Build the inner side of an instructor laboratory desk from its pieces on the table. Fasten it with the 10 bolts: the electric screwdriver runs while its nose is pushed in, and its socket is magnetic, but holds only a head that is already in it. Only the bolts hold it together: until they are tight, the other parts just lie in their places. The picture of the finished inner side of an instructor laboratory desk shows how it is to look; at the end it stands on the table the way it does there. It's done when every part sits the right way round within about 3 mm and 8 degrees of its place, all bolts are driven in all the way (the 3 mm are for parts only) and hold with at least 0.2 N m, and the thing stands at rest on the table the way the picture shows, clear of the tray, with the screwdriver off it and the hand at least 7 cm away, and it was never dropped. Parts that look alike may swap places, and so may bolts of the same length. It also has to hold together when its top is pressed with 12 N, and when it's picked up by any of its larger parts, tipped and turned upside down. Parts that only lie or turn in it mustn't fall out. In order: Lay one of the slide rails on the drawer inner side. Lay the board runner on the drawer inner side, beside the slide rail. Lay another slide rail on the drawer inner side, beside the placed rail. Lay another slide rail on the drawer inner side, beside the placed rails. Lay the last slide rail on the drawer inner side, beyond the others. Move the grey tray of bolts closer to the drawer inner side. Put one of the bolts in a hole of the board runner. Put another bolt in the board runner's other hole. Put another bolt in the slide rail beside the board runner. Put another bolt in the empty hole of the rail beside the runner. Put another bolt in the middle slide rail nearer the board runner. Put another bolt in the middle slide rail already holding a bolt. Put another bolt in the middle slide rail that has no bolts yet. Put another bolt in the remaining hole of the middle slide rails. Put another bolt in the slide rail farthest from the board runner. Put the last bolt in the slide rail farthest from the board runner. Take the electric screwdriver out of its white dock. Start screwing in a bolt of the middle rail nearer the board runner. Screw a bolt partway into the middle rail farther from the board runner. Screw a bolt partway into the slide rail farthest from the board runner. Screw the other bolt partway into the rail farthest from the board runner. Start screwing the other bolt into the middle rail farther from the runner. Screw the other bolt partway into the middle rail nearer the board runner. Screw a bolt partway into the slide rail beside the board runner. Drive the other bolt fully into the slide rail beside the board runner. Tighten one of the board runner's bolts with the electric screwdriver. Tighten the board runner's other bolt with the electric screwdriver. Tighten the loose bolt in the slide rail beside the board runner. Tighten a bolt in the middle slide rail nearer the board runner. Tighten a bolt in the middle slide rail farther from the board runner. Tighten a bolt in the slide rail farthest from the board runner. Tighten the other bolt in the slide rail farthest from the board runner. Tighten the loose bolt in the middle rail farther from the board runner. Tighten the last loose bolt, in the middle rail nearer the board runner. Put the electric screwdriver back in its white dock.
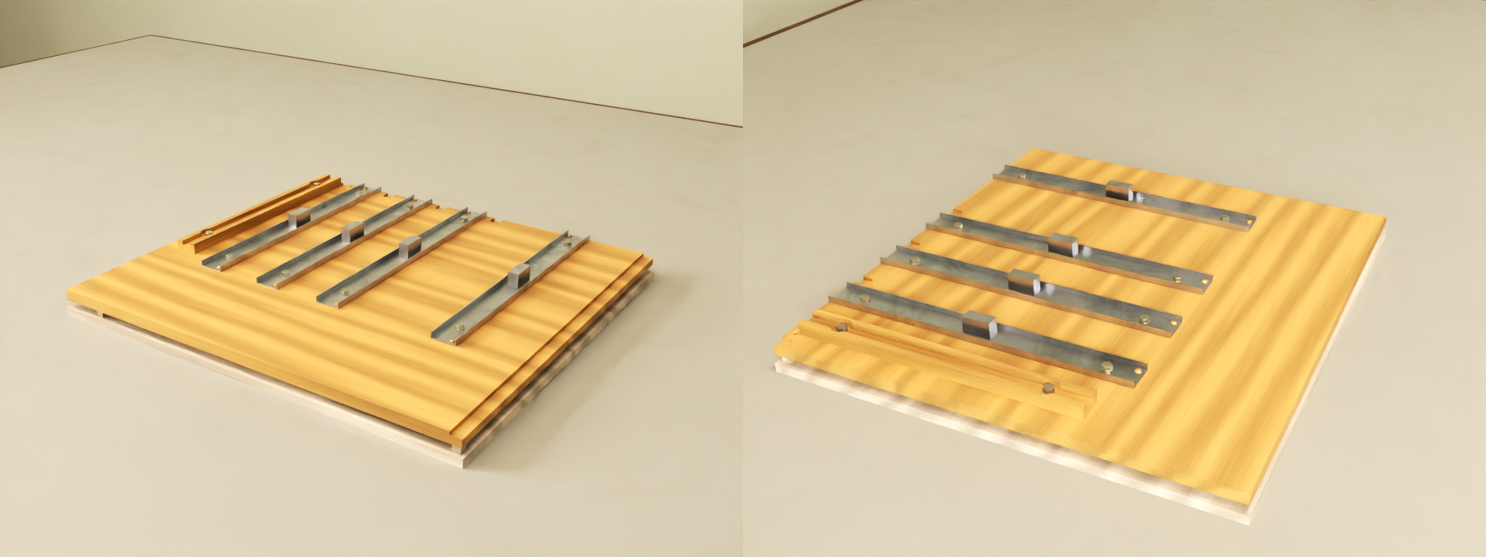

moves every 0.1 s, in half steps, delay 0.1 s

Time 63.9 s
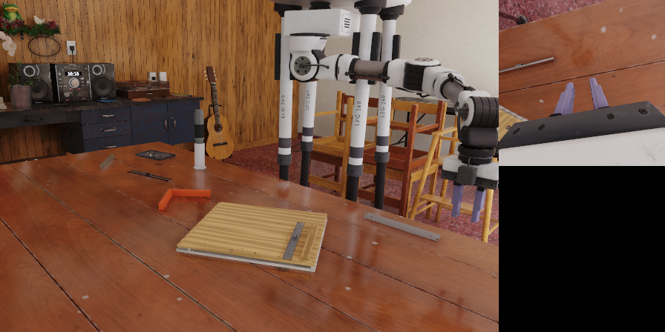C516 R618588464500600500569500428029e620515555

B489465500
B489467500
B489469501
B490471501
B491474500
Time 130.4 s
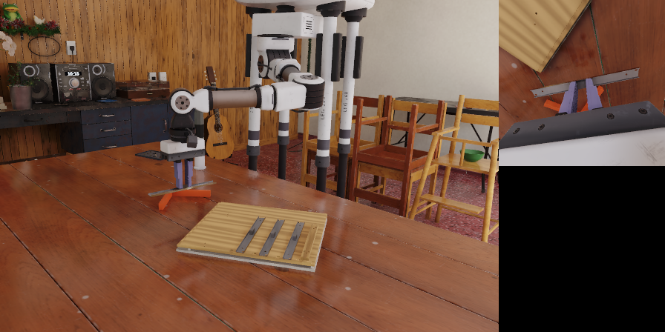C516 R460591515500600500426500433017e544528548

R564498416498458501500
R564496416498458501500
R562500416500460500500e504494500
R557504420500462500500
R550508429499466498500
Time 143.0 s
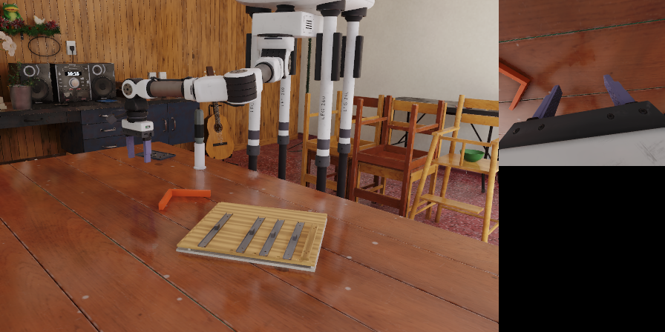C516 R410589588500600499430501571084e491526551

R498496608502550499504
R500496607500550500500
R501494609500548500505
R501496609500548500500e441496531
R500498607502548499504
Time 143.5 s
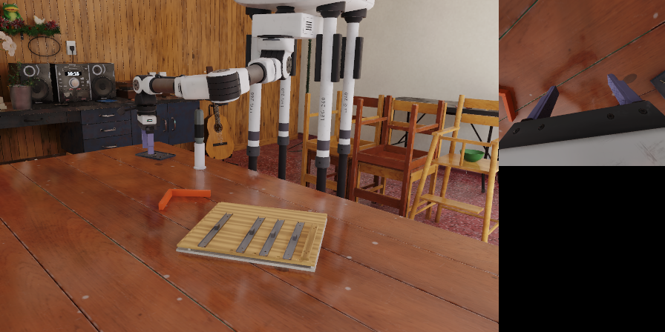C516 R411588617500600499468501595092e477525558

R500498607502548499500
R500498607500548500504e436496546
R502496606501550502500
R502496606500548500504
R500496607502548499500e436496563
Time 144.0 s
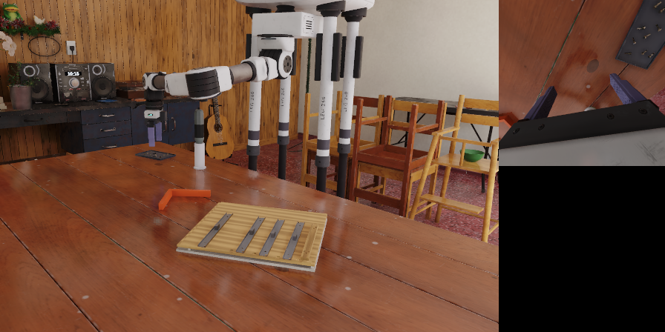C516 R412587645500600500512500599105e460525571

R499496599502544499504
R499496588500540500500
R500498573501532502500
R500496556501526502500
R501498536500516500500
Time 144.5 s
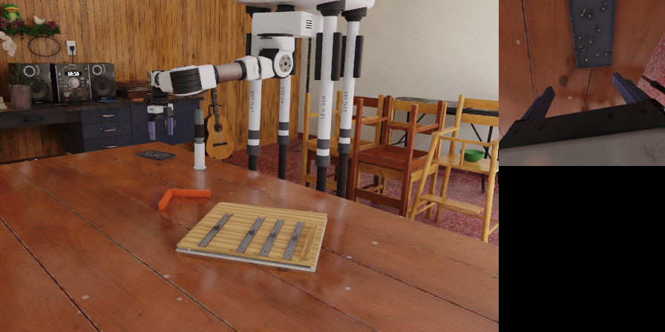C516 R412587668500600500546500589108e449524586

R500498517500508500500
R500500504
hold
hold
hold
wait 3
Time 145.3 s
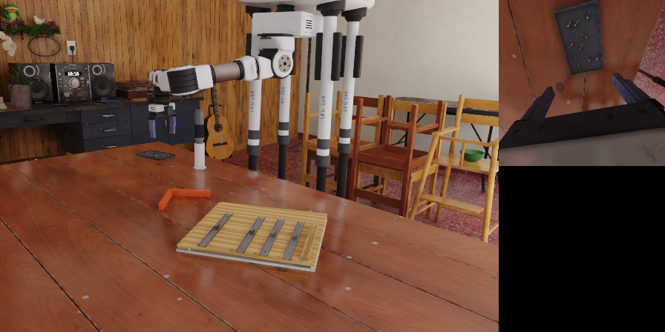C516 R412586671500600500551500586108e447524588

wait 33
R492510507
R482524515e488506520
R473540523500502500500
R466548528
R465554533500502500500
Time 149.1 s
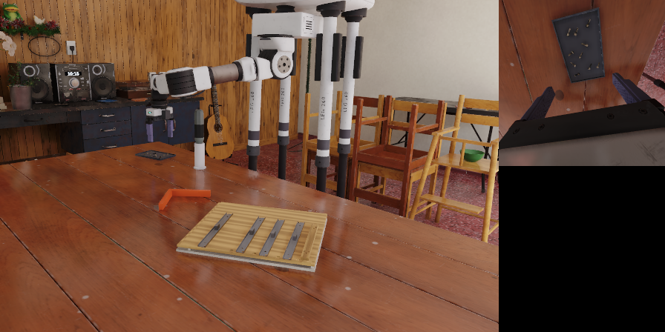C516 R407593675500600500551500586108e445527594

R467558532e484524542
R473556525500502500500
R479552519
R487544511
R496536506
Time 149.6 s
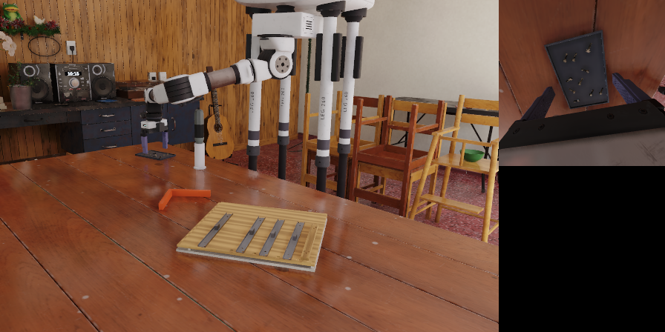C516 R401607682500600500553500585108e442534603

R498522501501500502500
hold
hold
R501500502500500500496
R500500500
hold
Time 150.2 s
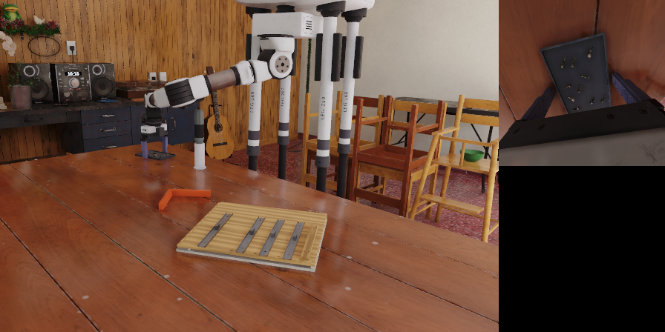C516 R401610682500600500553500585108e442535603

R500500500500500500496
hold
R500500500500500500496
hold
R500500500500500500496
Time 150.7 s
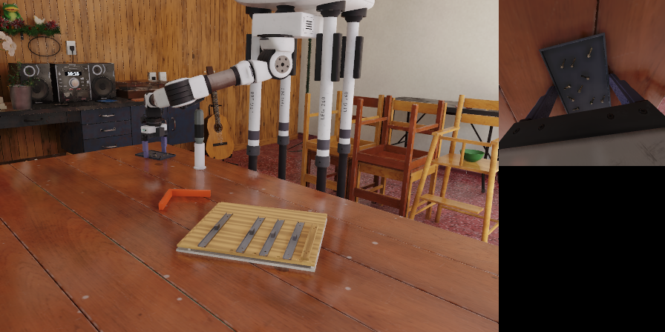C516 R401610682500600500553500585096e442535603

hold
R500500500500500500496
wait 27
R500498500
R500480500e499484496
R501456497
R503426486500494500500
R508408469500484500500e507460461
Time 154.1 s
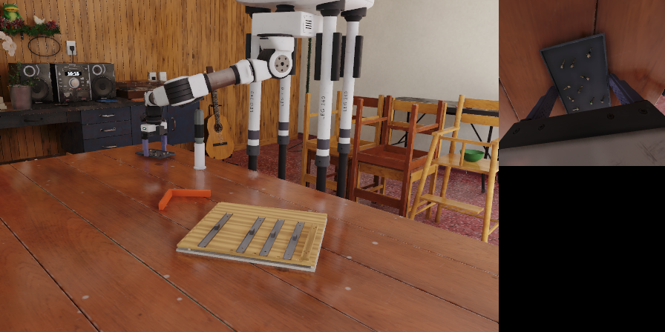C516 R401605681500600500552500585096e442532601

R513410446500472500500
R520424424500462500500e532466426
R523442410500456500500
R526454405500452500500
R527460404500450500500e557486420
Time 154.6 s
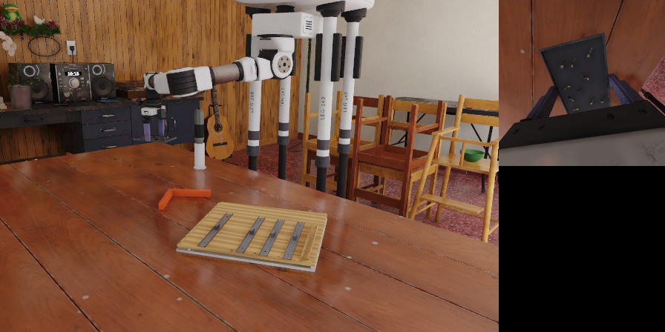C516 R405587664500600500524500597096e451525583

R529462403500450500500
R529460403500450500500e566482427
R529460403500450500500
R527460404500450500500
R527462404500450500500e572484442
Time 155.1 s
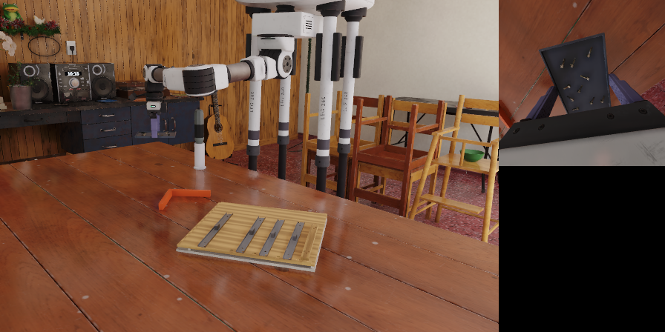C516 R412578639500600500479500598096e468522564

R527462402500450500500
R527460402499450498500
R527458402499450498500
R527462402500452500500e580480463
R528464399500452500500
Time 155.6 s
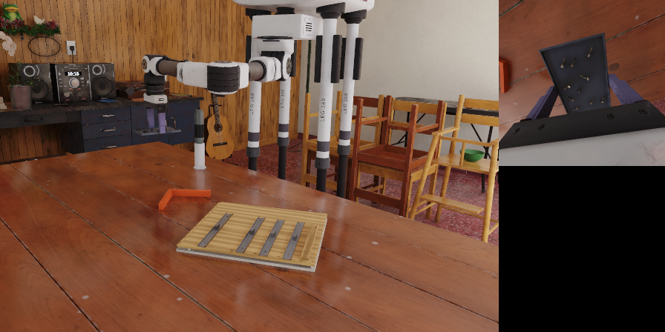C516 R419570613500600500438500578096e488518552

R529462401498450501500
R527462404498450501500
R527460404500450500500e570480482
R527460404500450500500
R529462403500450500500
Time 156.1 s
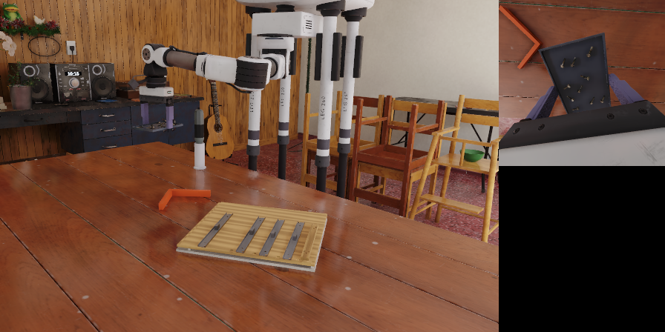C516 R425562590500600500412500547096e504515546

R540470408500448500500e569486491
R554478413500444500500
R570490426500444500500
R582500439500444500500e596504504
R592516456499446498500
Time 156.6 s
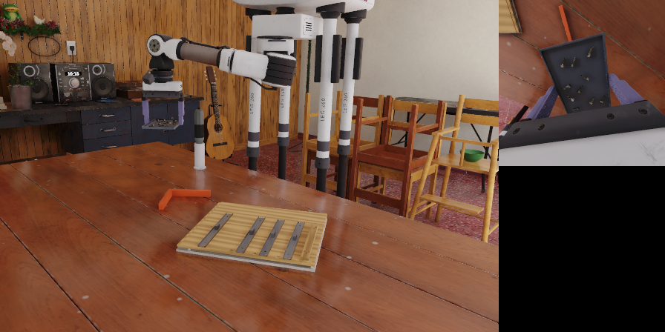C516 R439557565500600500400500495096e529514544

R597524467499448498500e605514516
R598530476500450500500
R598528476500450500500e606520530
R600526475500452500500
R598526477500452500500
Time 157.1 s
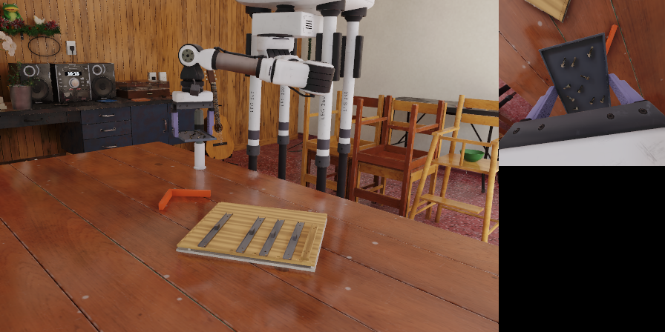C516 R464565556500600500414500450096e557519551

R598526476500450500500e594518550
R598528476501450497500
R597528474499452498500e587514561
R597526474500452500500
R600526475500452500500
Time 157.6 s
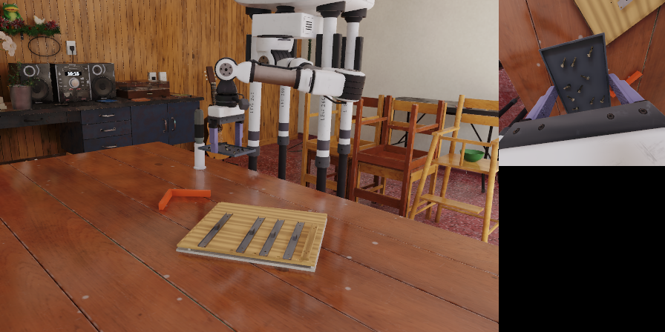C516 R490573548500600499444500417096e581525566

R598528477500450500500e570516572
R596526476500450500500
R596526476500450500500
R598524476500452500500e549510571
R600528475500452500500
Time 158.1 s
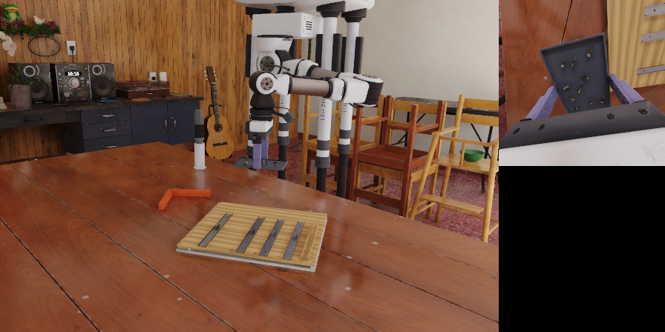C516 R515582542500600500487500401096e597530585

R599526473499452498500
R595526474500452500500e527510558
R586524478500456500500
R576520481500462500500
R561514485500470500500
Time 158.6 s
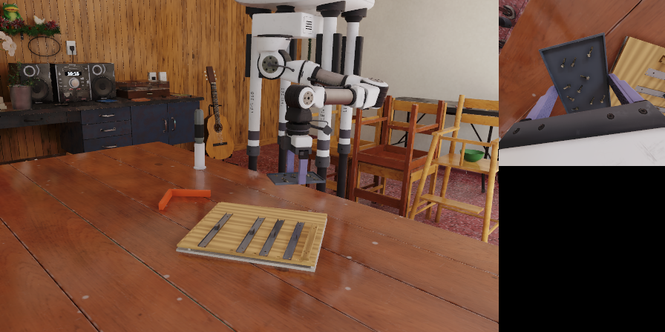C516 R539591535500600500529500404096e604534599

R547508488500476500500e508500521
R528502494500486500500
hold
hold
hold
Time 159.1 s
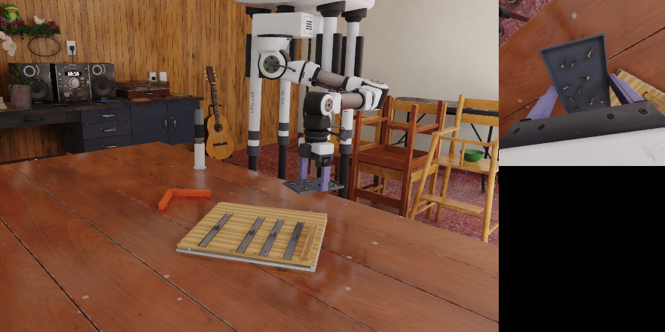C516 R548593532500600500542500409096e605534602

R500494500
hold
B500502500
B500506499
B501511498
B501516497
B502520496
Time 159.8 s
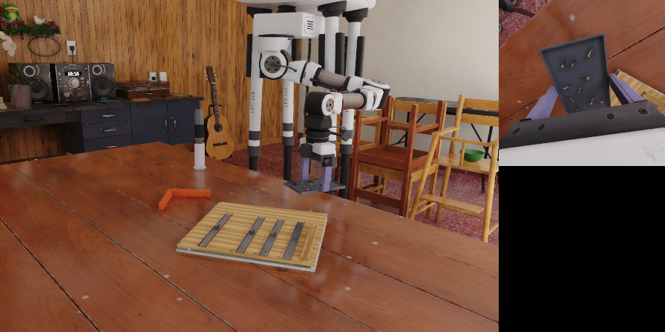C516 R550593531500600500542500409096e608534600

B502524495
B502529494
B502533494
B503535494
B503538493
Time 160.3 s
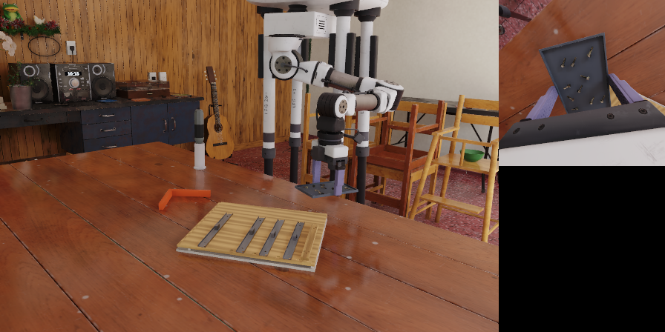C516 R557593523500600500540500408096e616534592

B503540492
B503543492
B503544492
B503545491
B504545491
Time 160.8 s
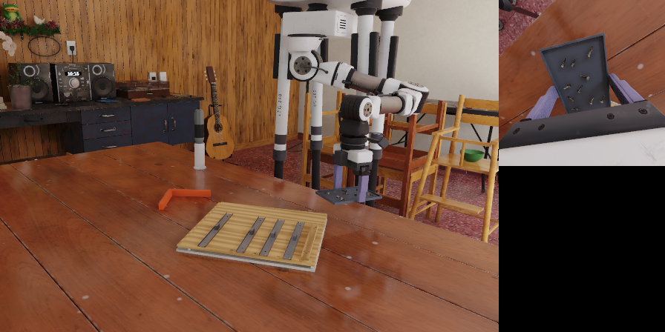C516 R571593509500600500537500407096e634534575

B504545491
B503544492
B503543492
B503542492
B503540492
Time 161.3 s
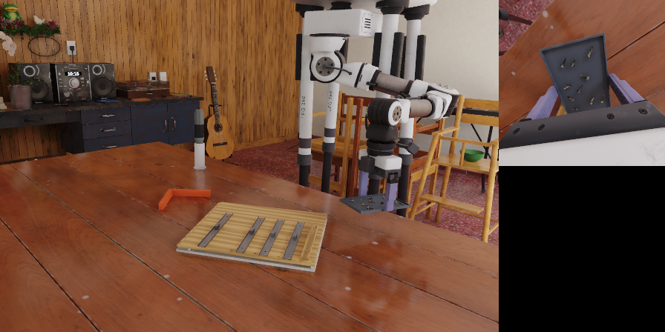C516 R585593495500600500534500406096e649534558

B503537493
B503534494
B502530494
B502527495
B502523496
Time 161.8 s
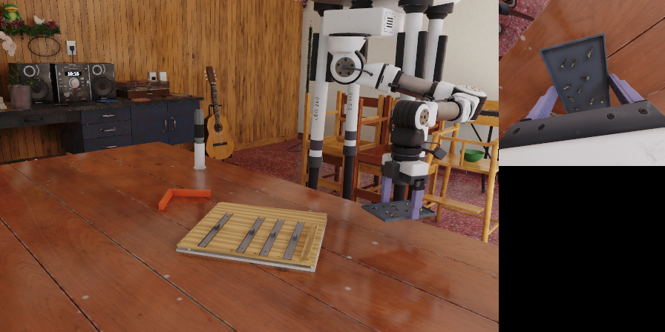C516 R594593483500600500532500405096e660534546

B501518497
B501513497
B501509498
hold
hold
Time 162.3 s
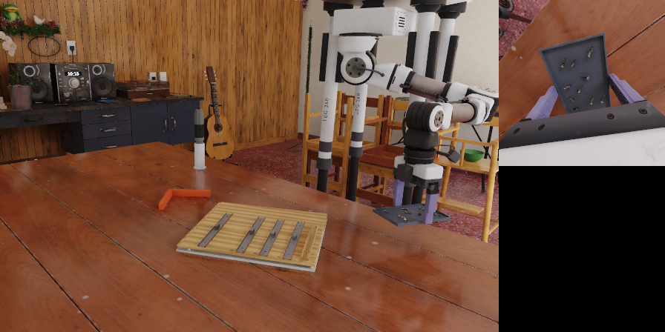C516 R599593478500600500531500405096e664534541

hold
hold
hold
hold
hold
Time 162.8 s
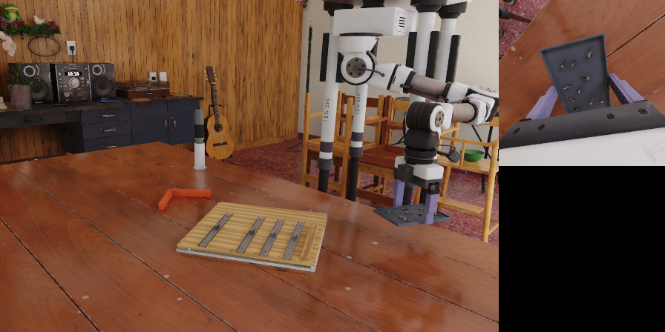C516 R599593478500600500531500405096e664534541

hold
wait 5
R499490503
R498490505
R498516505
R498550505
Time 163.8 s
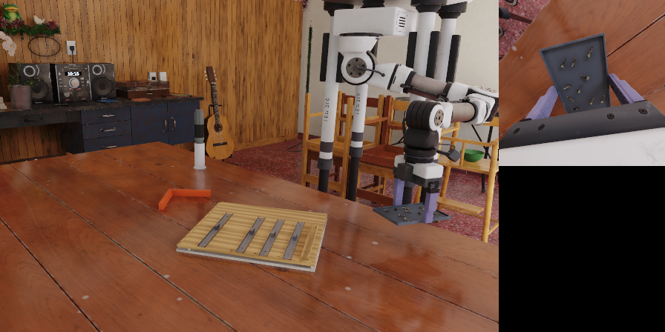C516 R598594479500600500531500405096e664535542

R500564504
R501558502e493524505
R501546502
R499534503
R499516503
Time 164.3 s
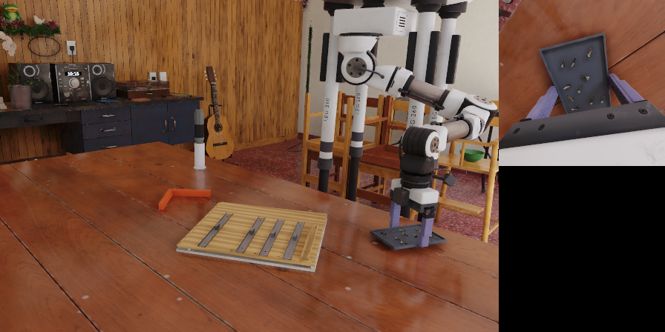C516 R598610480500600500531500405096e662542543

hold
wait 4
R500502500500500500514
hold
hold
hold
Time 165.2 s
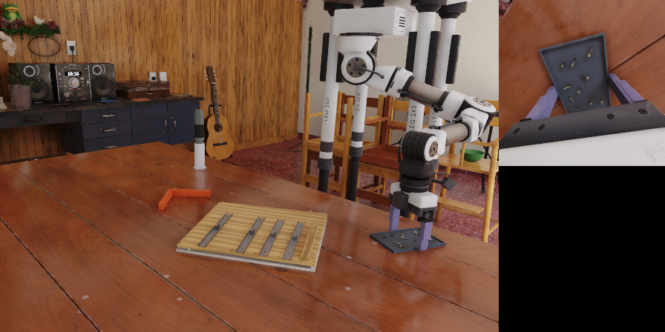C516 R598610480500600500531500405096e662543543

hold
hold
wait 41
R500494500500502500500
R500474500499508503500
R498460501498520505496e511474500
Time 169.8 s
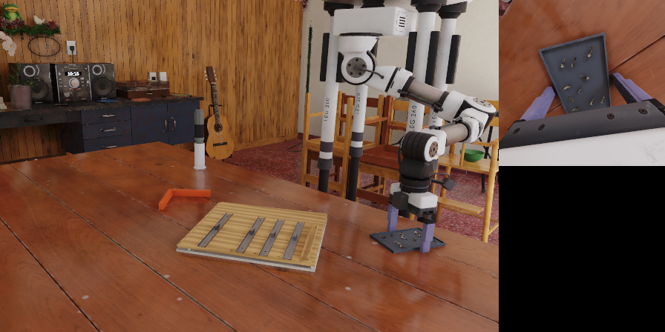C516 R598610480500600500530500405110e662542544

R496464501499540509500
R496476500499556513500
R494488502500564517496
R495496504501568519500e505492509
R494498507505568518496
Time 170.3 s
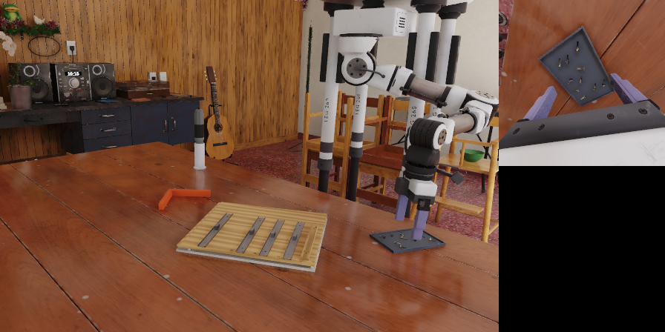C516 R597603480489599502487500401102e665537546

R496498506506568517500
R497498508508568516496
R498498507508568516500
R499496509509568514496e488488468
R499496509513568512500
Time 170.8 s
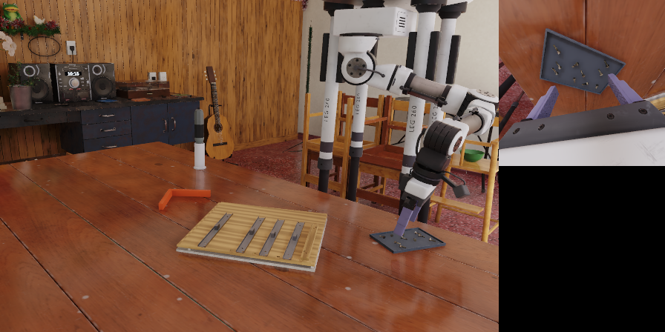C516 R596602482480596518432500427090e663536541

R501498508514568510496
R501498508516568509500
R504496509515570507496
R505496509517570504500e469480448
R507498506518568502496e465466443
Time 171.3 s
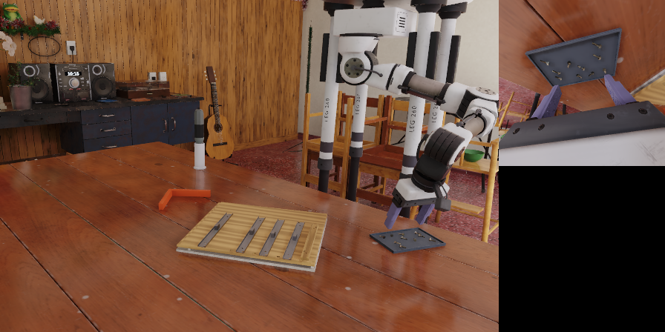C516 R597601484492591541402500481082e656533529

R506498504516568498500e461450438
R508496505516568496496e459434437
R510496505518568495500e456440440
R510496503517568494496e449442445
R509496501516568492500e448450449
